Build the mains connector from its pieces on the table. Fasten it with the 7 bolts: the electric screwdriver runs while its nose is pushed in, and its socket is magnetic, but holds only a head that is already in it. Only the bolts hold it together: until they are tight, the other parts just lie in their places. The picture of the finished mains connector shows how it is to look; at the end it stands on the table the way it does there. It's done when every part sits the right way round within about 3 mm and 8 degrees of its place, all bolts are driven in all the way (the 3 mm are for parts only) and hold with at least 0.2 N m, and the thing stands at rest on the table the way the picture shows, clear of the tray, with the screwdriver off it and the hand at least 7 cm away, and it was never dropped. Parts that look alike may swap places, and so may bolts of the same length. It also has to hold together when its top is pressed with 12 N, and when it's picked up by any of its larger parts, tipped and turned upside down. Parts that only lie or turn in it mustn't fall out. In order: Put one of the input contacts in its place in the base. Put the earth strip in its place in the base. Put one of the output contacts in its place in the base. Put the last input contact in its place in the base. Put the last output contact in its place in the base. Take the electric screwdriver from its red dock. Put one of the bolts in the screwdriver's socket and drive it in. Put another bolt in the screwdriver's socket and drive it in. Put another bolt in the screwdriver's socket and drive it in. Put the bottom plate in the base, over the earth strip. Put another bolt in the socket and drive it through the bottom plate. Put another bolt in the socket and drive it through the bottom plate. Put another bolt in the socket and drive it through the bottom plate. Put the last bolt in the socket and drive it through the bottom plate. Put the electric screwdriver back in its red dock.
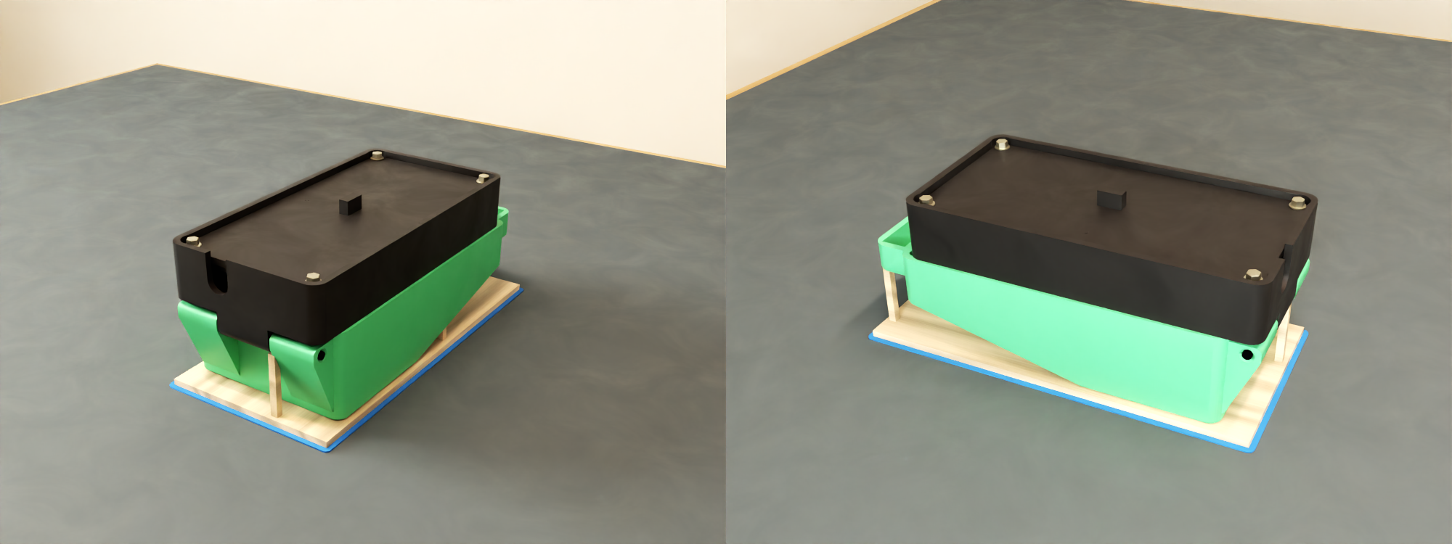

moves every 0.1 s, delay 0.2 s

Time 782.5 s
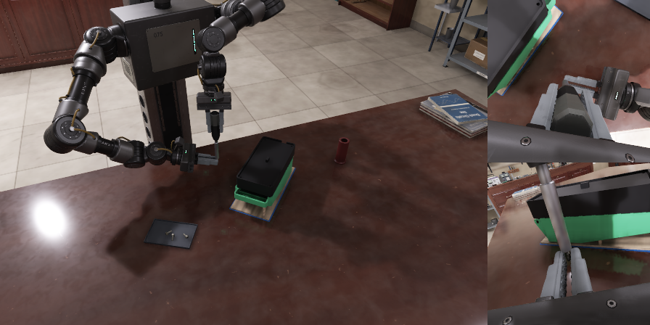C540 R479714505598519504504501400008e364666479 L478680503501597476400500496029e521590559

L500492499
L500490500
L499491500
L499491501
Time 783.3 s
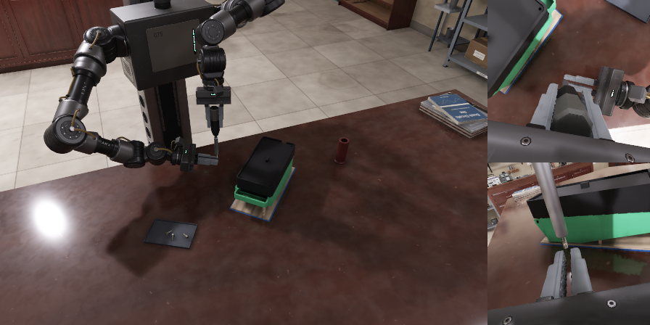C540 R479714505598519504504501400008e364666479 L478675503501597476400500496029e520587560

hold
hold
hold
hold
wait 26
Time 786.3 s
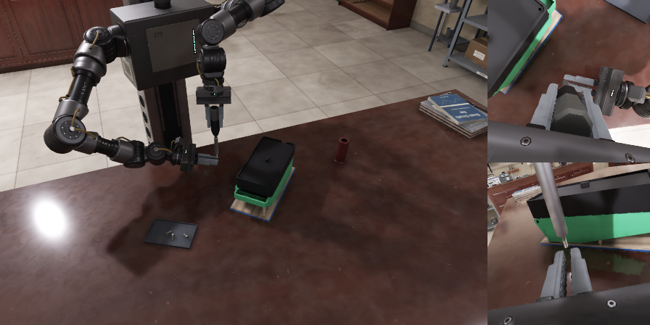C540 R479714505598519504504501400008e364666479 L478675503501597476400500496029e520587560

hold
hold
hold
hold
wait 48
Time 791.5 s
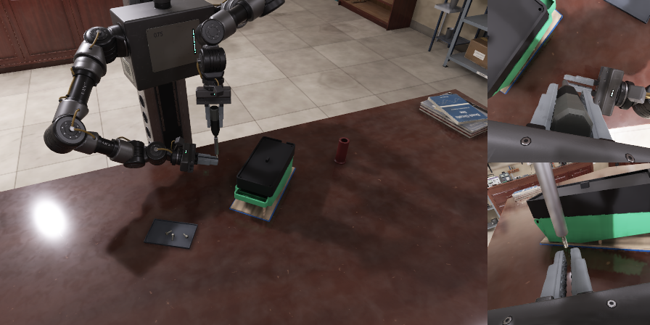C540 R479714505598519504504501400008e364666479 L478675503501597476400500496029e520587560

hold
hold
hold
hold
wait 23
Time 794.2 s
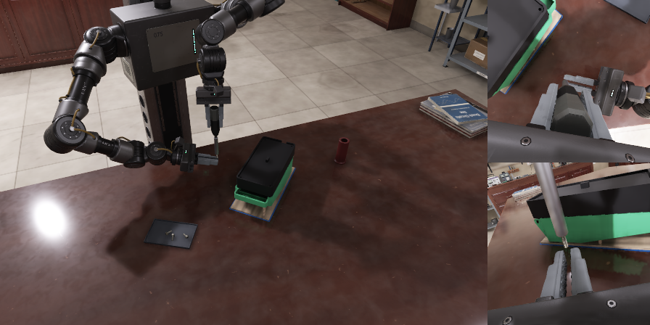C540 R479714505598519504504501400008e364666479 L478675503501597476400500496029e520587560

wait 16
R499500500500500500534 L500498501
R492499497500500501500 L503493501
R484498493501500503500 L509486501500499500500
R480499480505501509500 L518481503500497500500
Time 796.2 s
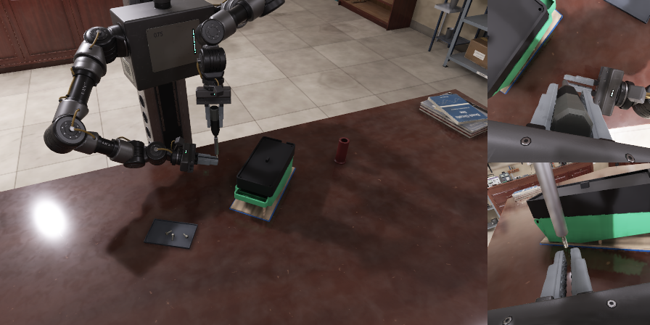C540 R479714505598519504504501400008e363665479 L478675503501597476400500496029e520587560

R483502467509502515500 L527480505500495500500
R487505457512505521500e489458490 L536482507500494500500
R489507456513506525500 L541485508500493500500
R489506456514508527500 L544488508501492500500
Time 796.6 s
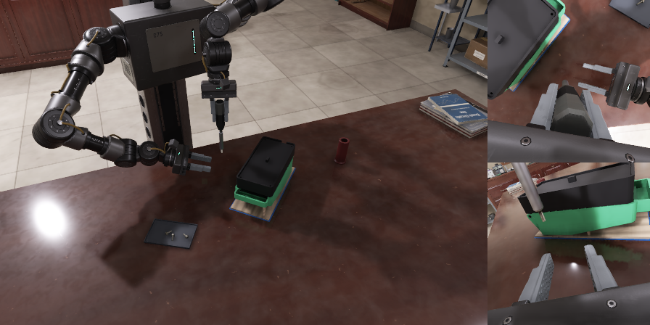C540 R471714496595532504501509400042e357653476 L486668504502597476400500492029e526583566

R489505457514510528500 L544490508501491500500
R489506459513512529500 L545493507500491500500
R488505459512513529500 L546496508500491500500
R488505459511514529500 L546499509500490500500e521500519
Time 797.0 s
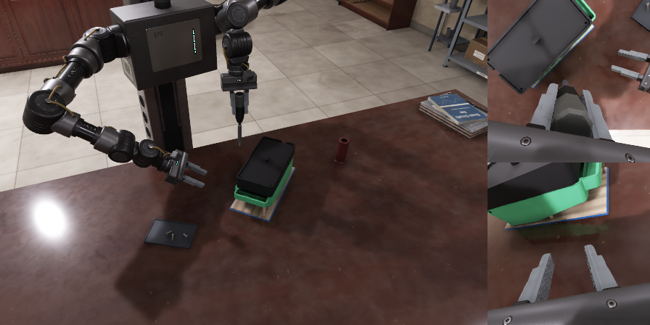C540 R467717479578563504483526405042e362636473 L504663507504597477402499480029e536582574

R487504459509515529500 L546499510500490500500
R487504459507516529500 L544499510500491499500
R487504459506516529500 L543499509500491499500
R488504457505517528500 L541499508500492500500
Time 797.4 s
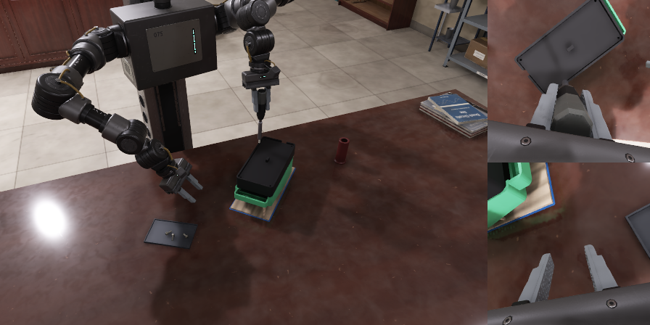C540 R462719462549587502455527415042e378624472 L522663511507597478405499468029e544582581

R488505457503516526500e567504513 L540500507499493500500
R489505459501514522500 L535501507499494500500
R490506465500511518500e561524519 L529503506500496499500
R494508475499506511500 L520506505500497499500
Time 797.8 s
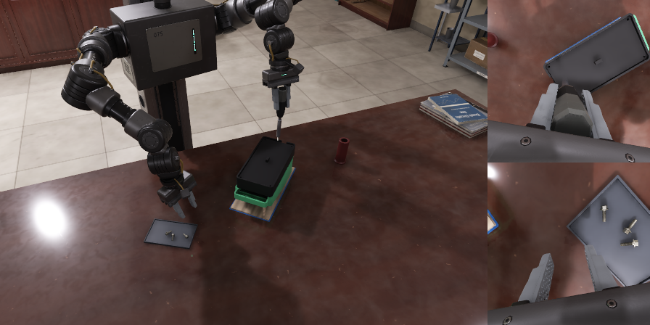C540 R457720445515599501430511430042e402624476 L538663514509597478409499458029e551584587

R497512486500503506500e534528515 L512509503
R498510494 L505506501
R500505498 L501502500
hold
